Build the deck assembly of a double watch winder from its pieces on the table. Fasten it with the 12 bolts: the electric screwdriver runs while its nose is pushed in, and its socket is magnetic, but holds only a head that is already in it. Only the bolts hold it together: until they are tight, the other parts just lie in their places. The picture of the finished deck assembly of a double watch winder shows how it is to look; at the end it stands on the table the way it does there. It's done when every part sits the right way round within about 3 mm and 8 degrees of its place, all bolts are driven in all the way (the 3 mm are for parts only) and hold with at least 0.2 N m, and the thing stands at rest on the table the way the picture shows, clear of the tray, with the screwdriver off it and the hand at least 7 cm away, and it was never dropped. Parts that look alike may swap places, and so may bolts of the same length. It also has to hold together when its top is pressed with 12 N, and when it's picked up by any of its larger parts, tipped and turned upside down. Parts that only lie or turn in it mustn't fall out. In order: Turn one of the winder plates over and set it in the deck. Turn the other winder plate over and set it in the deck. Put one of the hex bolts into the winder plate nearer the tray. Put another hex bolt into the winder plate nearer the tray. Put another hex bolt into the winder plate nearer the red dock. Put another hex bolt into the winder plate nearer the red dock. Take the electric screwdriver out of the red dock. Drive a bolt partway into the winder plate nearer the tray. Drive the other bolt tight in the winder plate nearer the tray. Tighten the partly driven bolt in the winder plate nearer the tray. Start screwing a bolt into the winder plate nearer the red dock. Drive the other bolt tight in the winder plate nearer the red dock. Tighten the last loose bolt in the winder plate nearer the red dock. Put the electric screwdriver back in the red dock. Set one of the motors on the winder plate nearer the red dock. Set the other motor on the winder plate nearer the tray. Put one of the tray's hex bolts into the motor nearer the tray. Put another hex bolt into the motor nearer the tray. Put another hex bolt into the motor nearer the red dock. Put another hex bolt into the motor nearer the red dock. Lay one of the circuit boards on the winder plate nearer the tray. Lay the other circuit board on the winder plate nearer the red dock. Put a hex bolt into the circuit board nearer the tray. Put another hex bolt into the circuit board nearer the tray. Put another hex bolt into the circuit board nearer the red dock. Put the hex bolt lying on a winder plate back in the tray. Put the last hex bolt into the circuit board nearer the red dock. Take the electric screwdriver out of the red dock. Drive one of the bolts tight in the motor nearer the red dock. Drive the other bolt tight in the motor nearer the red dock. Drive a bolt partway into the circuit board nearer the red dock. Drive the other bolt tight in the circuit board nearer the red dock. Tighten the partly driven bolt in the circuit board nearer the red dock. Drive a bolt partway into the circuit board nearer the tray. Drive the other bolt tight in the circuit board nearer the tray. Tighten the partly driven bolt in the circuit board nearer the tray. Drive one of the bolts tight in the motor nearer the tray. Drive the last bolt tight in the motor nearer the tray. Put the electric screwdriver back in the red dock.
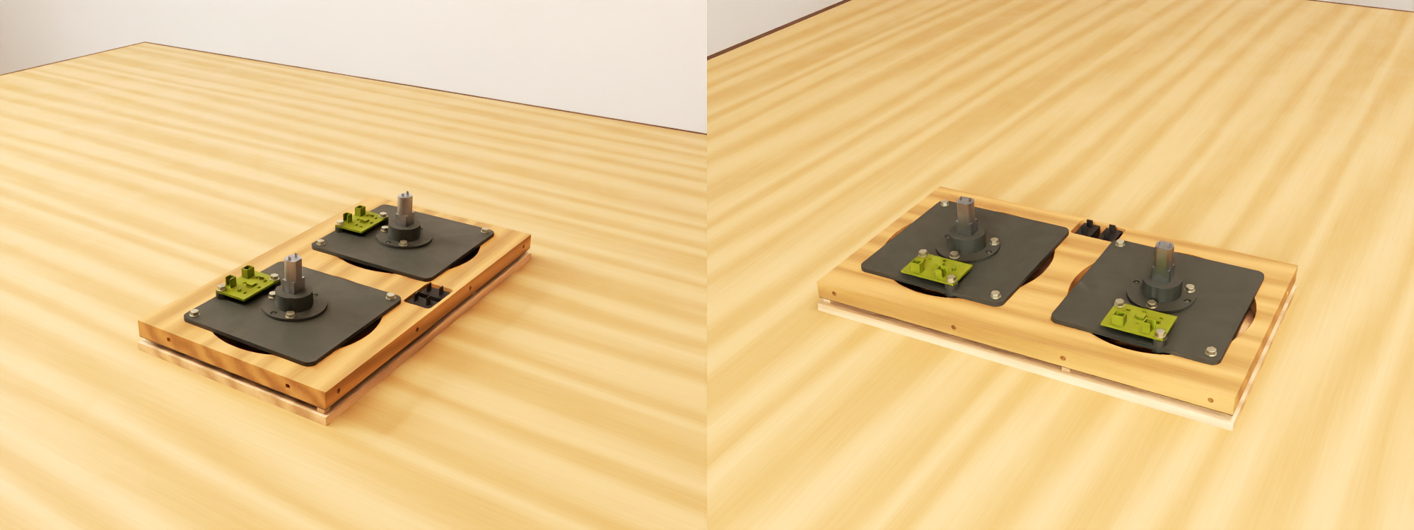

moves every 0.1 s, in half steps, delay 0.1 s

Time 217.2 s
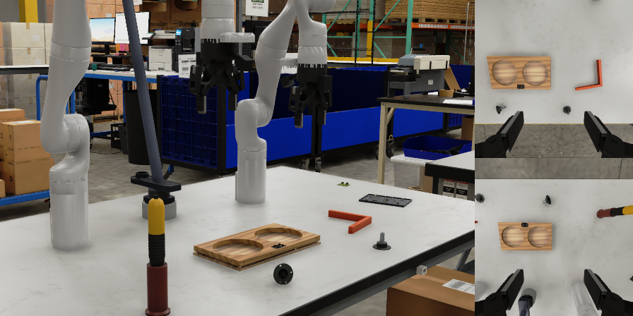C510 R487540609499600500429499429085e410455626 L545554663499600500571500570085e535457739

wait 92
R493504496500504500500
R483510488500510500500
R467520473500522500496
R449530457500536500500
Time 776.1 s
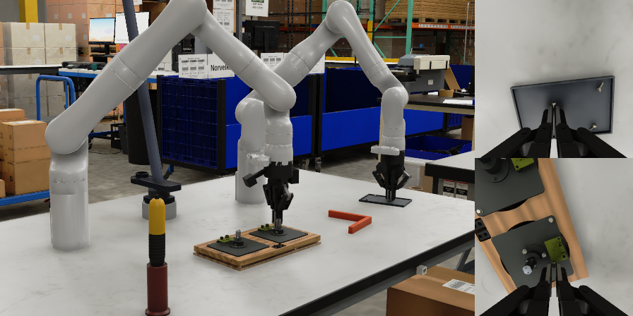C510 R525616660499600501459499591006e468482650 L623625761500600499420501561002e582482784

R501488501
R500478500
R496474496
R492476491
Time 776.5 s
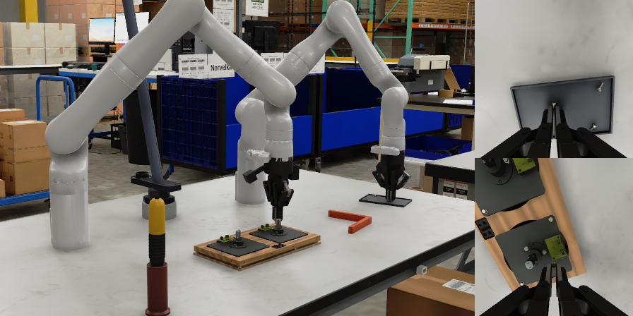C510 R525612660500600501459499591006e466480650 L623625761500600499420501561002e582482784

R485480484
R478482479
R473486474
R475484474
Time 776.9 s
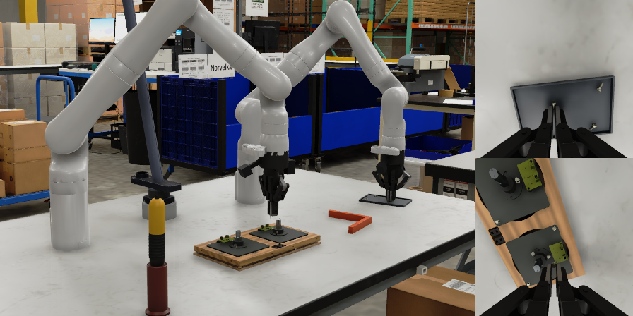C510 R521608656500600501459499591006e461476647 L623625761500600499420501561002e582482784

R479490481e485486495
R488494490
hold
R500498497
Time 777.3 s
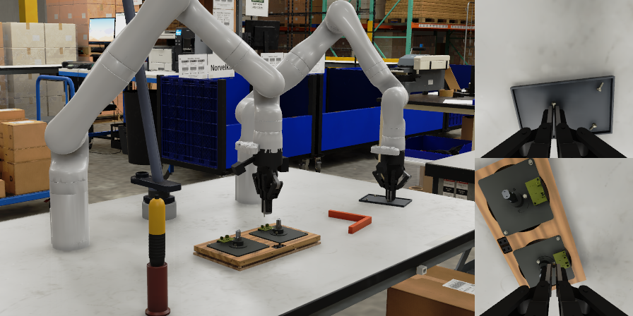C510 R518606653500600501459499591006e458474646 L623625761500600499420501561002e582482784

hold
hold
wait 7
R503502503
R507502507
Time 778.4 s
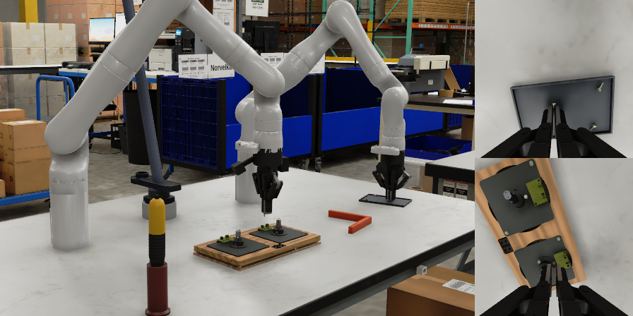C510 R518606653500600501459499591006e459474646 L623625761500600499420501561002e582482784

R516506518
R523508525
R526514528
R527516526
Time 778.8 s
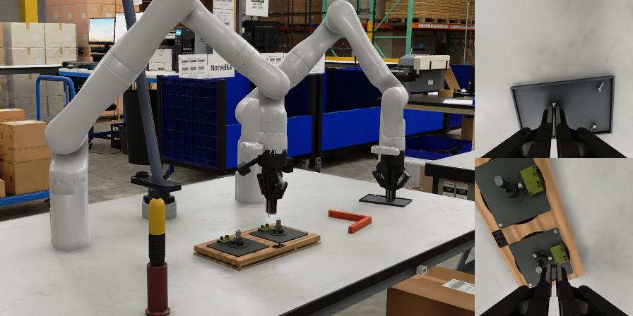C510 R523608658500600501459499591006e462477649 L623625761500600499420501561002e582482784

R519522518
R511526512
R506524503
R500518500
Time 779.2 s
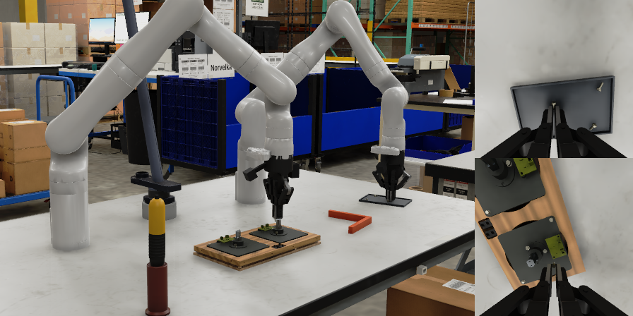C510 R526613661499600501459499591006e467481650 L623625761500600499420501561002e582482784

R500510500
R500508500
R500504500
R500504500
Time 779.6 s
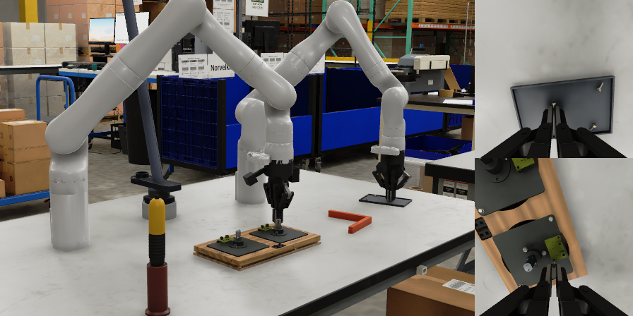C510 R526615661500600501459499591006e467482650 L623625761500600499420501561002e582482784

R500504500
hold
R500502500
R500502500
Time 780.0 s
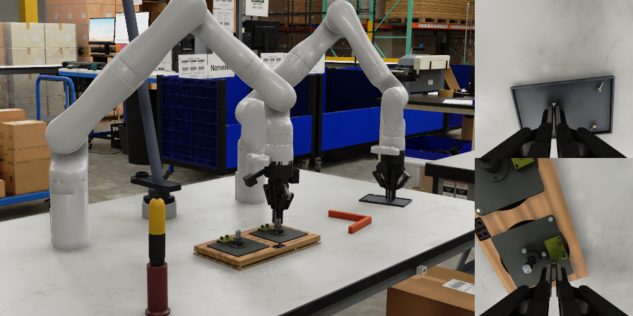C510 R526616661500600501459499591006e468482651 L623625761500600499420501561002e582482784

R500504500
R501504501
hold
hold
